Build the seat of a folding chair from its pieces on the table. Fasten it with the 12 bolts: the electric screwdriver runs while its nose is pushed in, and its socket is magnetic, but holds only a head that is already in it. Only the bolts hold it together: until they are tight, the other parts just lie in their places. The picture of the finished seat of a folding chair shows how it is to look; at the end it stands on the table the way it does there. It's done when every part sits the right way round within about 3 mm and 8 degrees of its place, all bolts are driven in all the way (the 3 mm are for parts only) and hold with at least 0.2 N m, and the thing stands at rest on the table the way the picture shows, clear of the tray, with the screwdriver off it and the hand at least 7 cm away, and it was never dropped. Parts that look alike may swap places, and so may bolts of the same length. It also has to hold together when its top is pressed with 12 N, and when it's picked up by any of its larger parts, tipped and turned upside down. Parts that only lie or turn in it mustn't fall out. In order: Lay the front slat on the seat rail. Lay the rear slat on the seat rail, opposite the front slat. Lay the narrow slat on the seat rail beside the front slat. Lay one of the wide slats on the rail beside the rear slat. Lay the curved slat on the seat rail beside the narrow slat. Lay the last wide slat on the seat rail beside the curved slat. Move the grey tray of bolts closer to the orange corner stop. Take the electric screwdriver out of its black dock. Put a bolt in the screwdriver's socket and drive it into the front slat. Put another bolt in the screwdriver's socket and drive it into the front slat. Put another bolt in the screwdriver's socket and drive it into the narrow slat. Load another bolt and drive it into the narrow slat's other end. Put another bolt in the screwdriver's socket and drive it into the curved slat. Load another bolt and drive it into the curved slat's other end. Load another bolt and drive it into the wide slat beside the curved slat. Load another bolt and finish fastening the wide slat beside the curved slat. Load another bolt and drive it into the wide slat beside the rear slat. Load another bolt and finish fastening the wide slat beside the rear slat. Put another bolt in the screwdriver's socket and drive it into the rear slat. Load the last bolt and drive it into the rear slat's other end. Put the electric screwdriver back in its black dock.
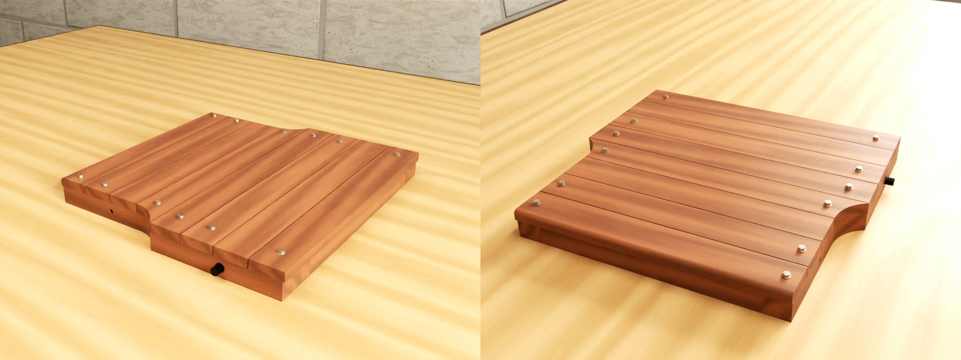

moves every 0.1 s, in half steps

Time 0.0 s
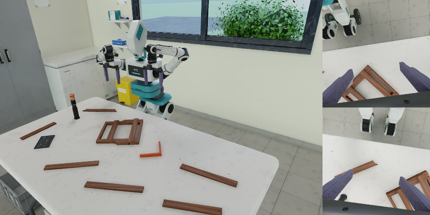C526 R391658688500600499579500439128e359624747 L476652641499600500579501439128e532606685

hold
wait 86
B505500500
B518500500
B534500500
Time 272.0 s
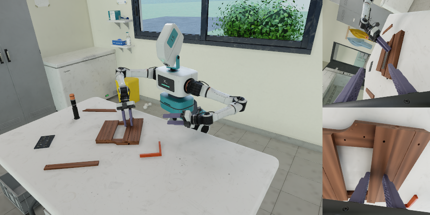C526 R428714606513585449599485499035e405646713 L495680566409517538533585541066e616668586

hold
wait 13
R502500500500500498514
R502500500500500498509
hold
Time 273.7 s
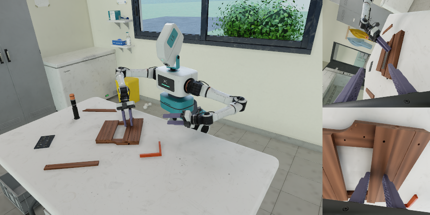C526 R428714606513585449599485499035e405646713 L495680566409517538533585541066e616668586

hold
hold
hold
R500496500
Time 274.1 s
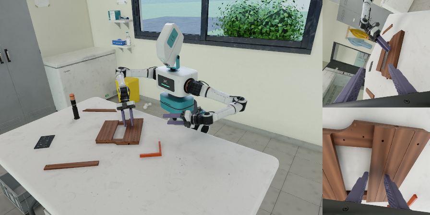C526 R429714606513585449599484499044e405646713 L495680566409517538533585541066e616668586

R500492500
R500478506500500504500
R499464518500500508500
R498450530499500514522
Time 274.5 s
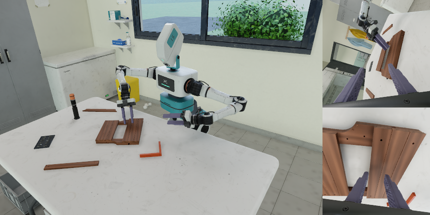C526 R429708609510585449599488499044e405643715 L495680566409517538533585541066e616668586

R498442540501500516500
R500446540501500516500
R500460530499500512500
R501476516500500508500
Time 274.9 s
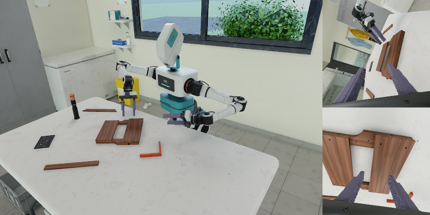C526 R429698616500586448600499499066e406636721 L495680566409517538533585541066e616668586

hold
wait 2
R500500500
hold
hold
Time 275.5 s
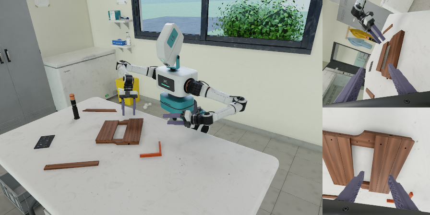C526 R429697616500586449600500499066e406635722 L495680566409517538533585541066e616668586

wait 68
R498500506502502500500
R491502514504508498500e504490508
R481502527504518496500
R468504546508530494500
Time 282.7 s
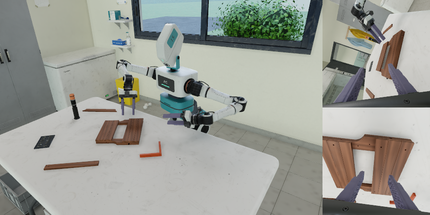C526 R427698619497587451600499492066e407633724 L495680565409517538533585541066e616669586

R457506564510542495500
R450508573512548495500
R446508579512552497500
R448506581510554497500e508488542
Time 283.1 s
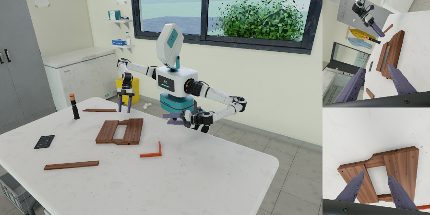C526 R416699635485591461591497458066e407632733 L495680566409517538533585541066e616669586

R448504583510554499500
R446504583508554500500
R444504583506554502500
R444502583504556504500e512498543
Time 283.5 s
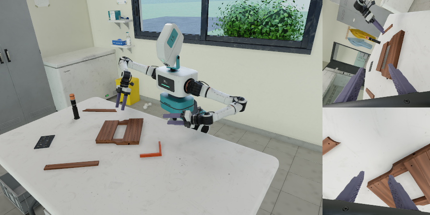C526 R404700653472592474567499425066e409632743 L495680566409517538533585541066e616668586

R446504581504556504500
R444504579502554506500
R446506579502554508500
R446504581499554510500
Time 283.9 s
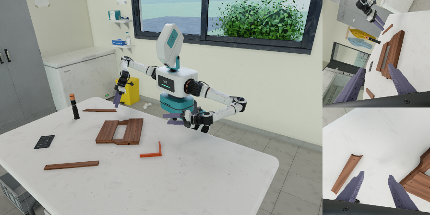C526 R392701671461591489530502405066e411633752 L495680566409517538533585541066e616669586

R448502579497552512500e510510535
R452502572497546514500
R463502558497536512500
R476504539500526508500
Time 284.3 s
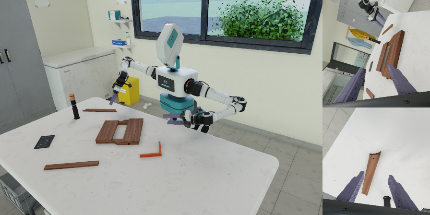C526 R382701686451587502496500400066e413636759 L495680566409517538533585541066e616669586

R487502523500516504500
hold
hold
hold
hold
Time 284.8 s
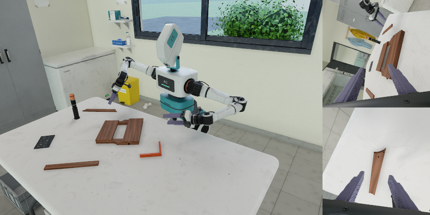C526 R380702689450586505489500401066e413637760 L495680566409517538533585541066e616669586

R500500500
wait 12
R496506500
R490514501500500500492
R480530503
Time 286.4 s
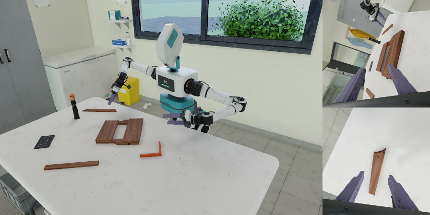C526 R379704689450586505489500401066e413637760 L495680566409517538533585541066e616669586

R470544502
R464552502
R464552504
R470546504e496510496
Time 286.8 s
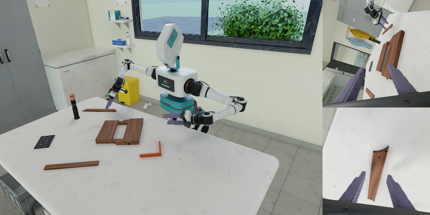C526 R371715690450587505489500401058e412641759 L495680566409517538533585541066e616669586

R474540503
R482530499
R490520499
R494510502
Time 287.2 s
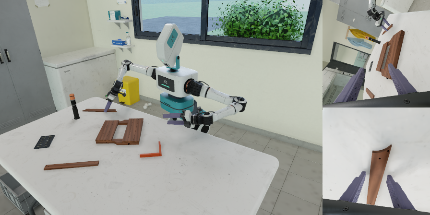C526 R368721690450586505489500401058e411643758 L495680566409517538533585541066e616669586

hold
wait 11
R500500500500500500462
hold
hold
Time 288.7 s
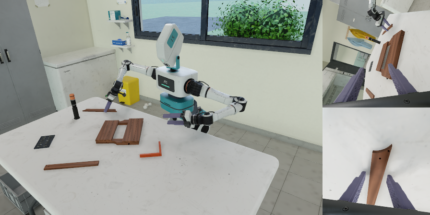C526 R367721690450586505489500401058e411643758 L495680566409517538533585541066e616669586

hold
hold
hold
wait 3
R500494500
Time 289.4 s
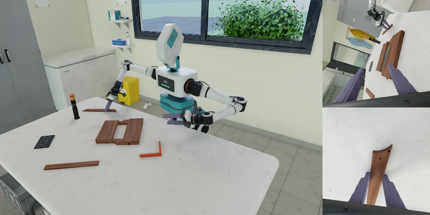C526 R367721690450586505489500401035e411643758 L495680566409517538533585541066e616669586

R500484500
R502458500
R504430498
R502410498
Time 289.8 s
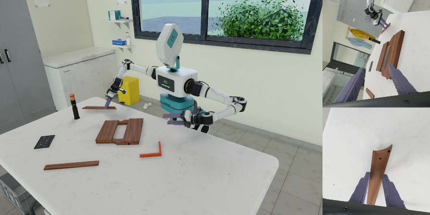C526 R368712690450586505490499401035e412641760 L495680566409517538533585541066e616669586

R500402500e512468505
R500418502
R500440502
R498468502
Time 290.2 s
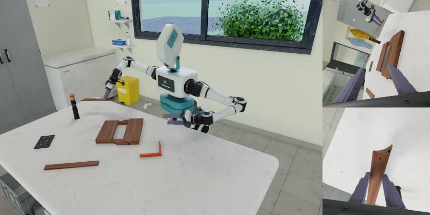C526 R368695690450587505490500401035e414636761 L495680565409517538533585541066e616669586

hold
hold
hold
hold
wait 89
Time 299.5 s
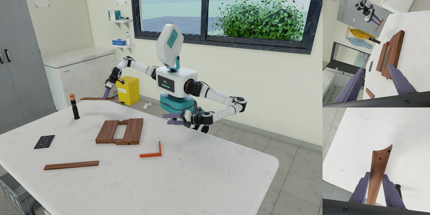C526 R368693690450586505489500401035e414635761 L495680566409517538533585541066e616669586

R502498492498496500500 L494494500506500500500
R509496480496494498500 L486486499512500497500
R520496465494488494500 L472470497524500493500
R529494449491480489500 L458454492536502492500
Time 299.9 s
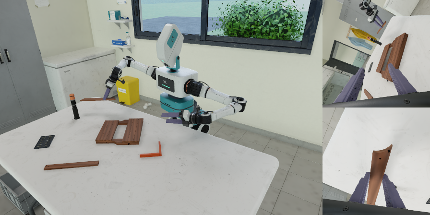C526 R370693686452588500495497400035e414635760 L492677565409515540535580549066e614667583

R542494432485472485500 L448440493545502488500
R554492419481468483500e496494492 L442430497551502485500
R567492413479464483500 L438426501551504483500
R573492410475462483500 L434426503551504483500
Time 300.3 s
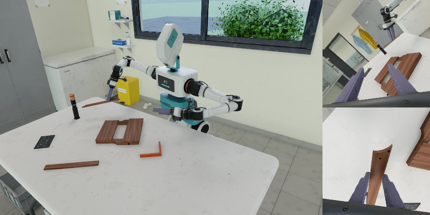C526 R381691670465591479517484403035e413634758 L480662564412510547544553572066e603660571

R577492408473462483500 L434426507551504481500
R579486408471462482500e496506494 L435424513551506479500
R583480412467462482500 L435424519549506477500
R584472418465462484500 L435424523547504476500
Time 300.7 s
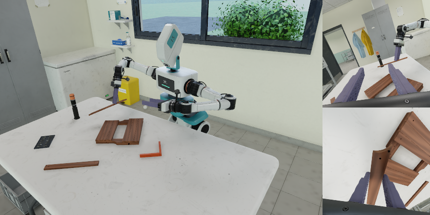C526 R399688650487587453540461417035e412636756 L465646567416505554554514583066e589653562

R584464428463464484500 L434422529547504476500e439456477
R582456434461466484500 L438418531547506474500
R575440442459468484500 L442418537546506472500
R573424450457472486500e499518510 L444422541544506472500
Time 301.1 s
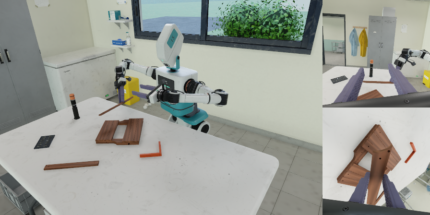C526 R417679635511571430552436444035e411641757 L452629574420502559557474578066e576643558

R568412458453474486500 L445422547544506472500
R564406465451476485500 L447424553542508472500
R551400475451480487500 L449428557540506470500
R541390484451484487500 L453428560540506470500
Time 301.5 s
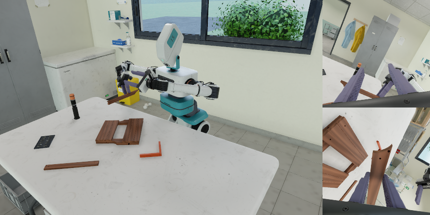C526 R430658627531540414552417479035e411646759 L440612585424501564551440561066e562631558

R532384496451488487500e503528514 L457430558538506472500e451446517
R520382505449494487500 L457438554533506474500
R505384514449498487500e503550514 L468452544525504479500
R493390524453500487500e502564506 L478470533517502487500
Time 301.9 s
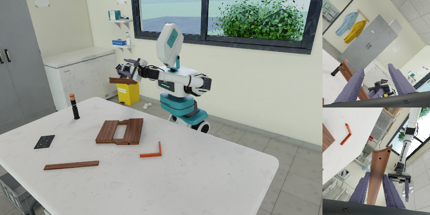C526 R435633628537503407544412515035e411654762 L431599597427499568539418541066e552621562

R489406525459500488500e500564500 L489484515508500492500e490486507
R487422525466502490500e500556496 L498494506504500498500
R489444521474504495500 L502498502
R493468516484502495500
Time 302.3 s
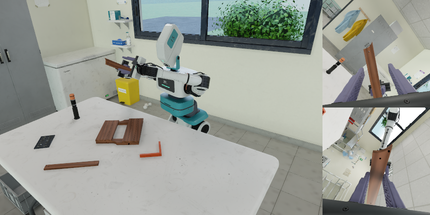C526 R432616634535478409539415536035e412665762 L430597600427499568537415538066e550620563

R496480508490500497500e500520494
hold
hold
R500500500
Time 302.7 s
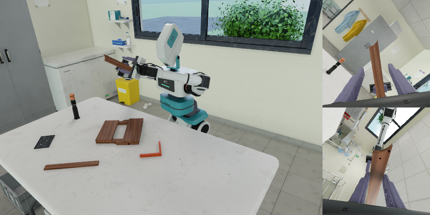C526 R431614635535473410538416540035e412667761 L430597600427499568537415538066e551620563

hold
hold
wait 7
L500500502
L495502510
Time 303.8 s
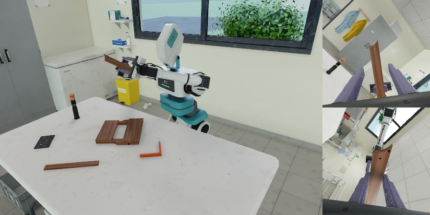C526 R431613635535473410538416540035e412667761 L430597600427499568537415538066e551620563

L489504521500500500492
L478508539
L471510551498498498500
L467510554
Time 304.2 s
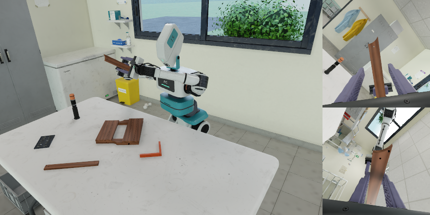C526 R431613635535473410538416539035e412667761 L426599607427500568536415538058e548619563

L467506550
L468506540
L470502528
L479498519
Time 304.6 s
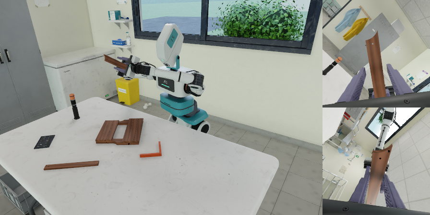C526 R431613635535473410538416539035e412667761 L419600616426500568536415539058e541617565

L487498511e492492508
L496500506
hold
hold
hold
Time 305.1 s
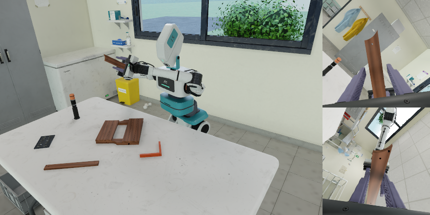C526 R431613635535473410538416540035e412667761 L417600618426500568536415539058e540616566

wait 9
L500500500500500500462
hold
hold
hold
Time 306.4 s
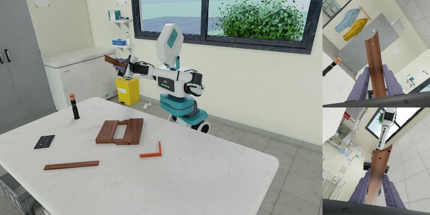C526 R431613635535473410538416539035e412667761 L417600618426500568536415539036e540616566

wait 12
R500500500500500500531
hold
hold
hold
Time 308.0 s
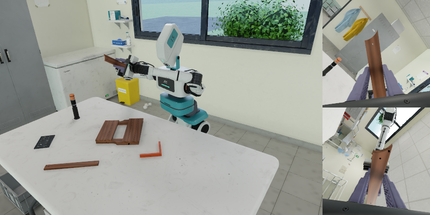C526 R431613635535473410538416540047e412667761 L417600618426500568536415539035e540616566

hold
hold
hold
R497504512
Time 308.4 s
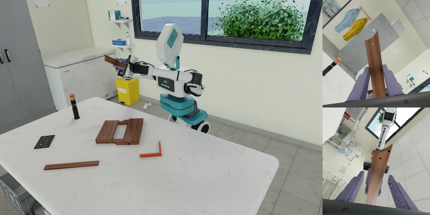C526 R431613635535473410538416540066e412667761 L417600618426500568536415539035e540616566

R490508530e515520521
R481514551
R475520565
R475520565500500500500
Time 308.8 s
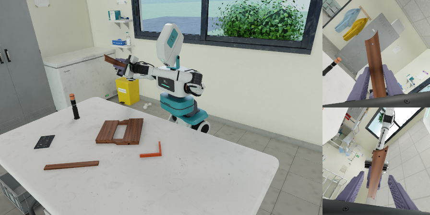C526 R427617647534473410538416539066e417672769 L417600618426500568536415539035e540616566

R479516551
R488510533
R495504516
hold
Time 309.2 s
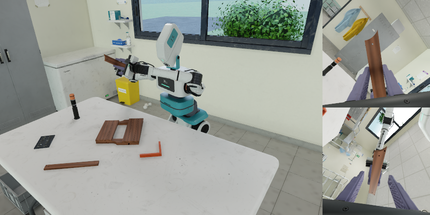C526 R425619653534473410538416539066e422677773 L417600618426500568536415539035e540616566

hold
hold
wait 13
R500500502 L498500502 B500500496
R498500508500502500500 L493500510500502500500 B500500486
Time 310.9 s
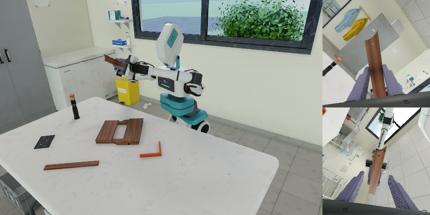C526 R425619653534473410538416539066e422677774 L417600618427500568536415539035e539616566

R493500520500506500500 L487500523500506500500 B500500474
R490500532500508500500e525506525 L480500535500508500500 B500500463
R492500536500510500500 L480498539500508500500 B500500454
R494500534500510500500e527520517 L484498539500508500500 B500500445
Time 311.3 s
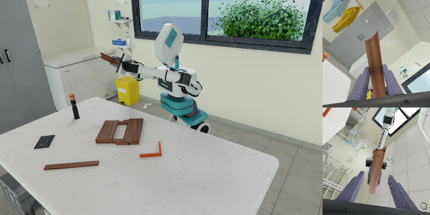C526 R420619670519473406544416532066e437679789 L407600637438500579541415533035e521616568

R496500532500508500500 L486500535500508502500 B500500437
R499506526500506498500e518532499 L488500533502508502500 B500500430
R498528508504502492500e510534493 L492498530502506500500 B500500426
R498538496507498488500e503534486 L497500524500504500500 B500500423
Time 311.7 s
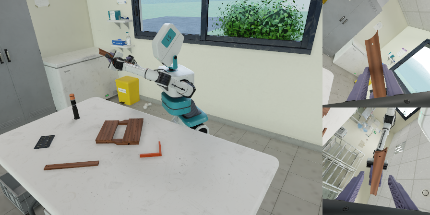C526 R419621697494475403548415519066e465685805 L398600670461500592549415520035e491616576

R498526496e497530484 L499498516500504500500 B500500422
R502510498e495522488 L499498510 B500500423
R502498500 L500500502 B500500425
R502486502500500502500 L500500494500498500500 B500500430
